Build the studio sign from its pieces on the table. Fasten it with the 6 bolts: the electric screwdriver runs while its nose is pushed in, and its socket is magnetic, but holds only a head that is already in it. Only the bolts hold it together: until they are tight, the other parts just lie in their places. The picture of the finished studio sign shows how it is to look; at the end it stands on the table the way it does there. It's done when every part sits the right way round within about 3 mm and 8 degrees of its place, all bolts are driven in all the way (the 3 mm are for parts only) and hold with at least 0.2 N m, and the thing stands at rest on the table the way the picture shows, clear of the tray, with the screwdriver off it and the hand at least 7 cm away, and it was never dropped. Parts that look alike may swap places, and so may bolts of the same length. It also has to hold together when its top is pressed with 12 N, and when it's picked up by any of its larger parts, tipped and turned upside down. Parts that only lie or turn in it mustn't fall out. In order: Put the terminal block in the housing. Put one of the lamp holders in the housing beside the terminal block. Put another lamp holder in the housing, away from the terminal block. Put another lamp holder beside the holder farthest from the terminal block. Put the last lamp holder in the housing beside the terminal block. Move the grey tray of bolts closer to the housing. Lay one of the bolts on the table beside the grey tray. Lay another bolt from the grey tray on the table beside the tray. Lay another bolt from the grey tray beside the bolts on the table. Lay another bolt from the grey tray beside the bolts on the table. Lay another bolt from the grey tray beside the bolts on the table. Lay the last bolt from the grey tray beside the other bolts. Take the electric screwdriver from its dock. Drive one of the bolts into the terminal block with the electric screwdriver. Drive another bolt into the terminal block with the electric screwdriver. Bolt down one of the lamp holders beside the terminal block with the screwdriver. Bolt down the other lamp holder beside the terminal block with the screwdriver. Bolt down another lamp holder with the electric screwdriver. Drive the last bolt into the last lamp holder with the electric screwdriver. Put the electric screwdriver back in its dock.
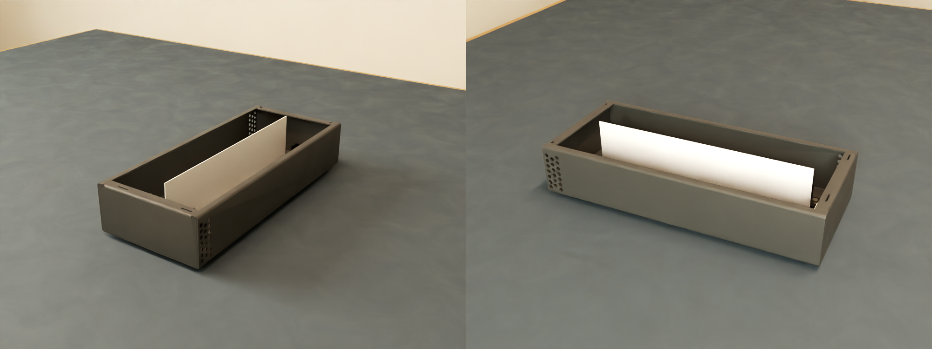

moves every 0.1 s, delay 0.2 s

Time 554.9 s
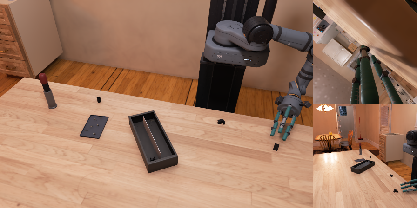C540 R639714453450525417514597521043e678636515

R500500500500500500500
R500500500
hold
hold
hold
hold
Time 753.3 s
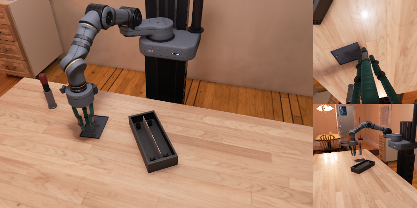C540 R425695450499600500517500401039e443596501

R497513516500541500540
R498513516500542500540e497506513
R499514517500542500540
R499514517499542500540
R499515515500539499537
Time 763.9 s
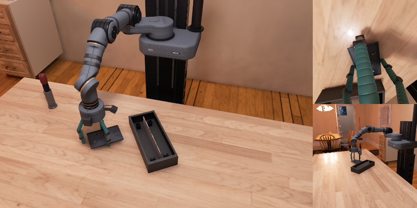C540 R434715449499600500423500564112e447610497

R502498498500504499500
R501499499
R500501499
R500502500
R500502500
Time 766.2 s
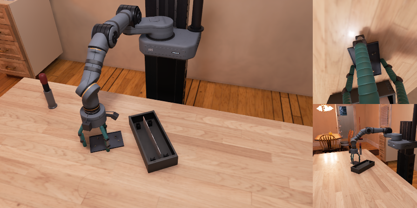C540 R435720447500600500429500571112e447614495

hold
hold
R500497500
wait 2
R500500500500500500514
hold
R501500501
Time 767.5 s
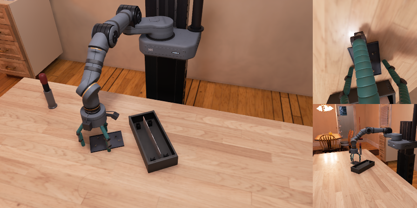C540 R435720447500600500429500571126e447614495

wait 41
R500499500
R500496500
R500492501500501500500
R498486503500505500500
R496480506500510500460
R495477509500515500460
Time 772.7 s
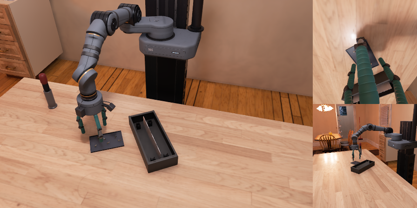C540 R432707453499600499453500589092e446603502

R500500499500500500460
R500500500500500500464
hold
hold
hold
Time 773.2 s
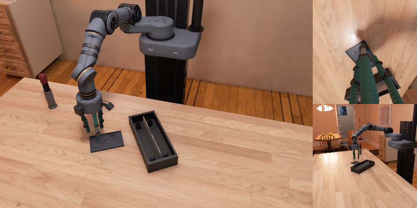C540 R432706453500600500455500589046e446603502

hold
hold
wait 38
R500502500
R501504500500500500474
R501508500
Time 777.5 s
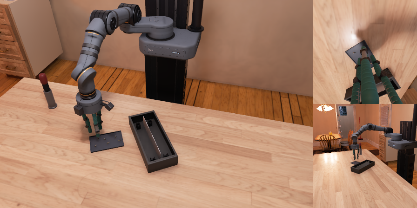C540 R432706453499600500455500589037e446603502

R502512500
R501515500
R500516500
R500515500
R501513501
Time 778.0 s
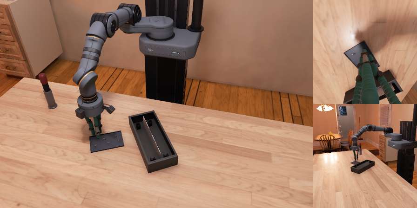C540 R432712453500600500455500589011e446607501

R501509500
R501506500
R500502499
hold
R500500500500500500488
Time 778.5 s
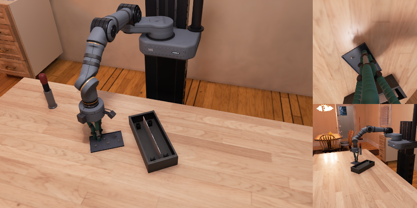C540 R432718453500600500455500589011e446610500

R500500500
hold
hold
hold
hold
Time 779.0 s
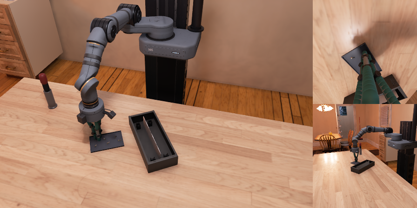C540 R432717453500600500455500589005e446610500

hold
hold
hold
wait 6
R500498500
R500496500500499500500e500500504
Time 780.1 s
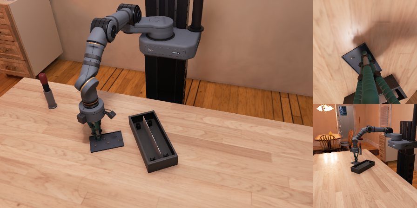C540 R432717453500600500455500589005e446610500

R499493500500494500500
R498490501499487500500
R498490501500478500500
R497489502500469500500
R496492504501462500500
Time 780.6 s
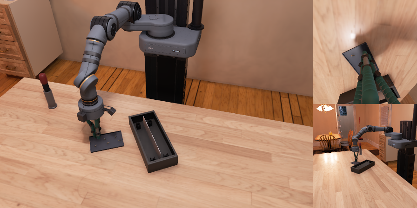C540 R432714453499600499443500582005e446609501

R495495504501457500500
R495497505501455500500e497497502
R495497504500455500500
R495497505500455499500
R495498504501455500500
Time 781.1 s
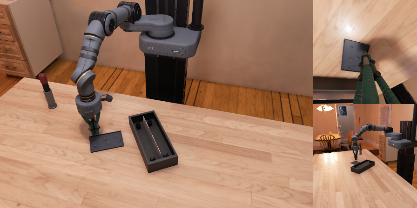C540 R429711455500600499401500513005e444604503

R495499503501455500500
R495500504501455500500e498499503
R495500505500456500500
R496501506500455500500
R496501504500455500500
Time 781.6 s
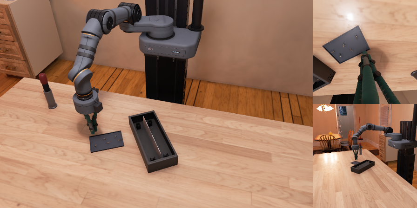C540 R427710457500600500418500442005e443602503

R496503504501455500500
R496504504500456500500
R496505504500458500500e497503503
R496507505500464500500
R496510503500471500500
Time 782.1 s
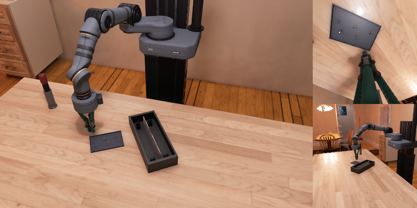C540 R425711460500600500487500401005e441601503

R498512501500481500500
R500511500500491500500
R500509500499497500500
R500506500499499500500
hold
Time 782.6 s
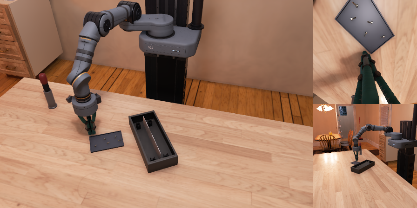C540 R424717461500600500525500403005e440605503

R500501500
hold
hold
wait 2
R500500500500500500514
R500500500500500500505
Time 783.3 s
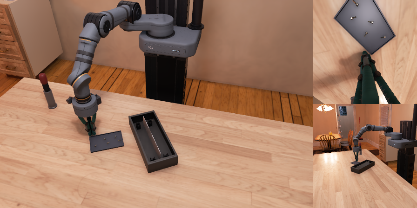C540 R424718461500600500526500403005e440606503

hold
hold
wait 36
R500499500
R500497500
R502493499500502500527
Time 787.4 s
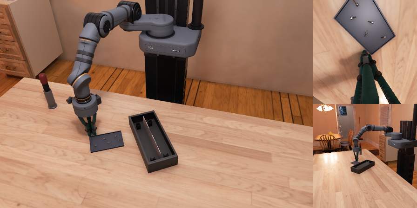C540 R424718461500600500526500403011e440606503

R507487497500507500500
R513483493500515500500
R521481489500525500500
R527483486501532500500
R529488485501533500500
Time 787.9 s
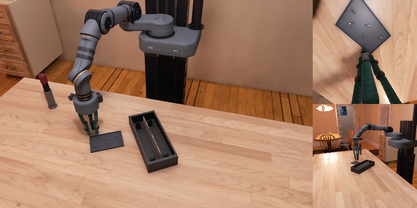C540 R427712459500600500510500400036e443600503

R525493486500530500500
R517496491500522500500
R510497494500513500500e506503499
R504499497
hold
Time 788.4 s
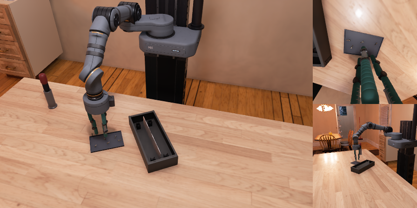C540 R440707452500600500460500408038e451599499

R500502501500500499500
hold
hold
hold
hold
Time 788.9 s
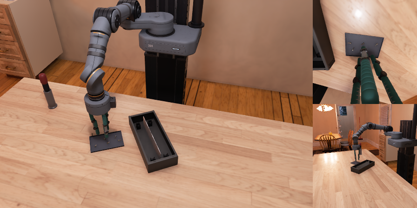C540 R440707452500600500458500409038e450599499

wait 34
R500501500
R500503500500500500474
R500506499500501500500
R500510499
R499513499499501501500
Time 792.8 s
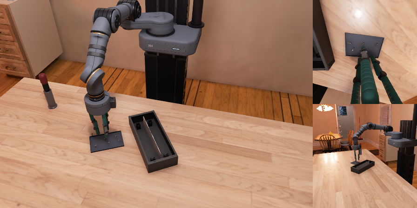C540 R440708452500600500457500410028e450600499

R499515500
R500514500
R500513500
R500510499
R500507499
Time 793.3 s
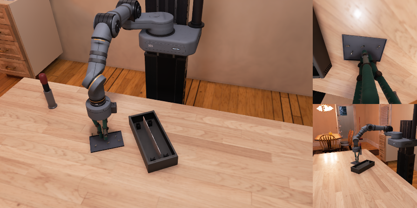C540 R440715452500600500456499410012e450605498

hold
R500501500
R500500500500500500488
hold
R500500500
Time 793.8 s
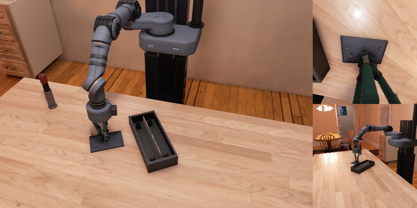C540 R440717452499600500456499410010e450607497

hold
hold
hold
hold
hold
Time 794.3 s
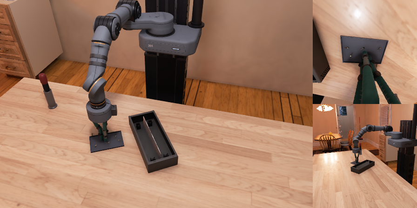C540 R440717452499600500456499410005e450607497

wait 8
R500498500500501500500
R499495500500502500500
R498492501500507500500
R498491502500514500500
R497493502500523500500
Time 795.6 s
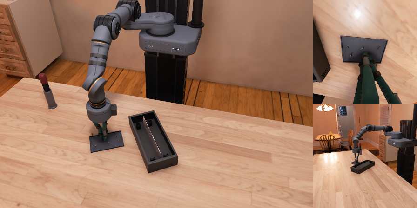C540 R440716452499600499454499411005e450605498

R496494503500532500500
R495496504500539500500e497501506
R495497505500542499500
R496499506500543499500
R496500506500543500500
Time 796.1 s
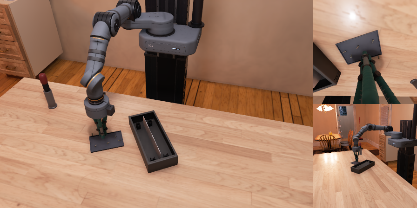C540 R438712453499600500414499448005e449604500

R496498505500543500500
R496498505500544500500e499502507
R496499505500544500500
R496499505500544500500
R496498503500544500500
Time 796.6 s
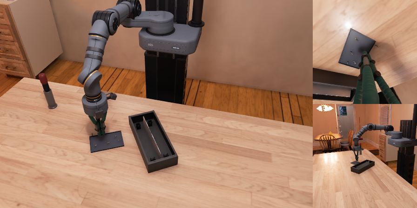C540 R436712456500600500404500526005e448604504

R495501505500544500500e497505505
R494501505500544500500
R495501505500544500500
R496500503500543500500
R496501503500543500500e498505506
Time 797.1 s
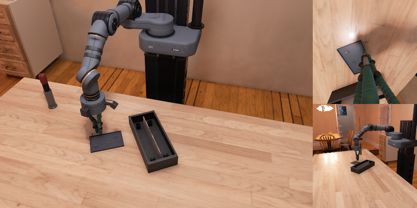C540 R433712459500600500454500589005e446605506

R495501504500544500500
R495500506500544500500
R496500504500542500500
R496503504500539500500
R496506503500532500500
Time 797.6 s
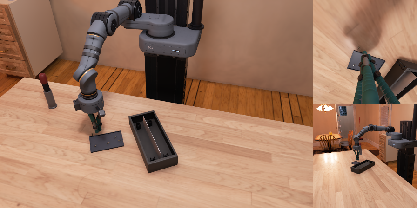C540 R431712461500600500532500595005e445607509

R498508503500524500500e499509504
R498509502500514501500
R499510501500506501500
R500508500
R500507500
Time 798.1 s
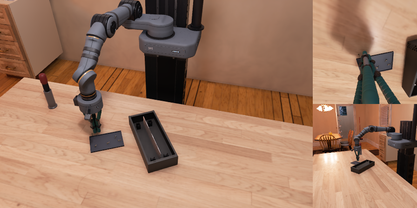C540 R429716462500600500570500571005e444611510

hold
hold
hold
hold
hold
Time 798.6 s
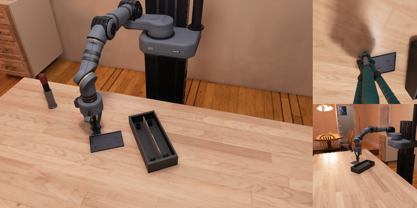C540 R429718462500600500571500571005e444612510

hold
R500500500500501499514
R500500500500501499505
R500500501500500500500
hold
R500500500
hold
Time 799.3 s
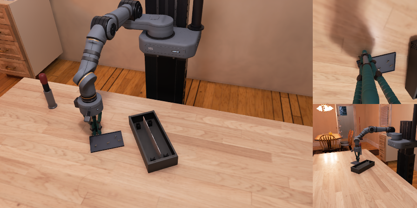C540 R429718463500600500571500570011e444612510

hold
hold
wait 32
R500499500
R500496500
R503492499500502500527
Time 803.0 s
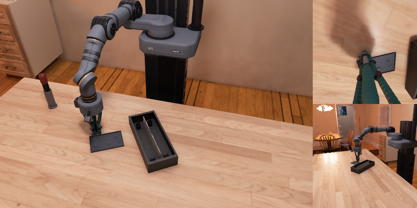C540 R429718463500600500571500570011e444612510

R509488498500505500500
R519485495500510500500
R529483491500516500500
R537485490500520500500
R540489489501522500500
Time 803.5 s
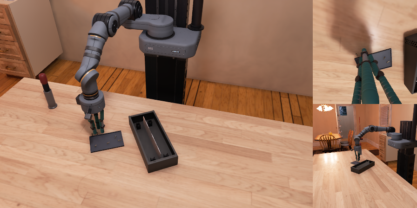C540 R435712461500600500578500562032e449607510

R535493490501519500500
R524496492500514500500
R513498496500508499500
R505499499500503499500
hold
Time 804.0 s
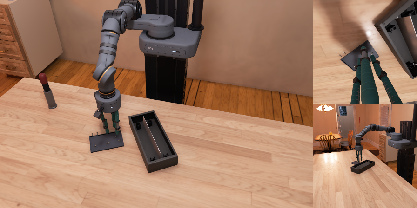C540 R452707456499600500594500534038e458605507

R500500500
hold
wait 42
R500501500
R500502500
R500504500500500500474
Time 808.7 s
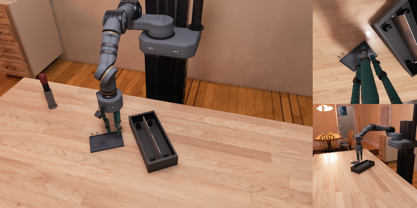C540 R452707456500600500595500533038e458605507

R500508500
R499512500e500511500
R499514500
R499514501
R499513500
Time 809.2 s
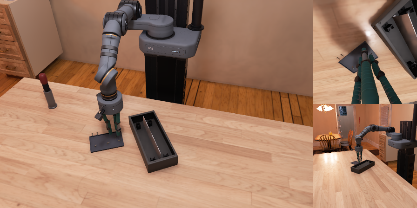C540 R452711456500600500594500533018e458609507

R500511499
R500507499
R500504500
R500501500
hold
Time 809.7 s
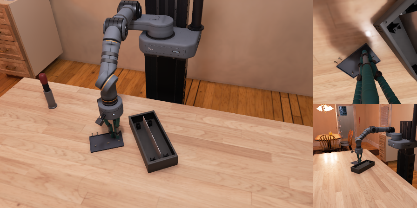C540 R452717456500600500595500533012e457612506

R500500499500500500488
R500500500
hold
hold
hold
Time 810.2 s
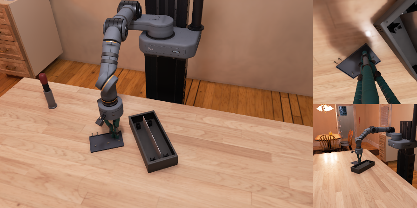C540 R452717456500600500595500533006e457612506

hold
hold
hold
hold
hold
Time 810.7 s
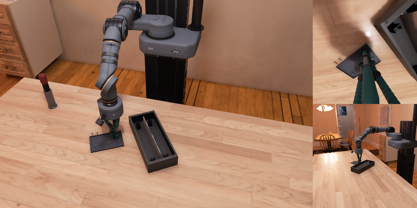C540 R452717456500600500595500533005e457612506

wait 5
R500498500
R499495500500499500500
R493492503500495500500
R486490507500489500500
R476491512500482500500
R469494515500477500500
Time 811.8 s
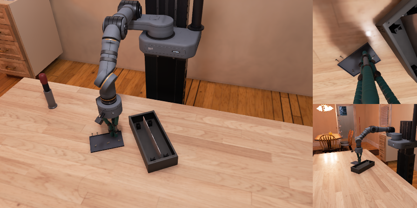C540 R450715457500600500593500538005e457611506

R469501515500478500500
R474507512500482500500
R485511508500488501500
R494511504500494501500
R499508502
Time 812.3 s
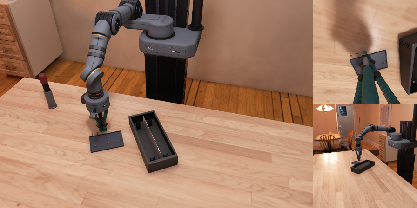C540 R435715464500600500572500569005e448608511

R500505501
R500503500
hold
hold
hold
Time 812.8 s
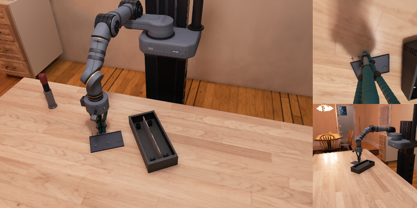C540 R435718464499600500571500570005e448610511

hold
hold
R500500500500500500514
R500500500500500500505
hold
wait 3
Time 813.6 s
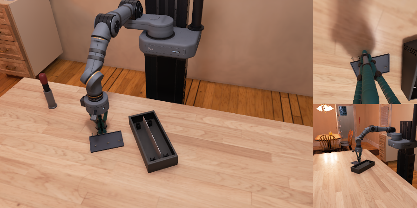C540 R435718464499600500571501570011e448610511

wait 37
R500499500
R500497500
R501494500500498500527
R502489498500494500500e501496502
R503486496500488500500
R503485493500478500500
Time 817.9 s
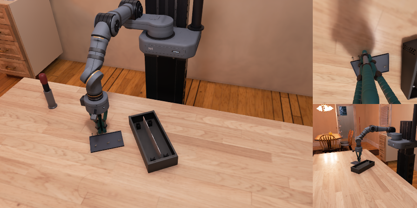C540 R435716464499600500570501572016e448608511

R504486491500470500500
R505488488500464500500
R506490487501460500500
R506492487501457500500
R506494489500457500500
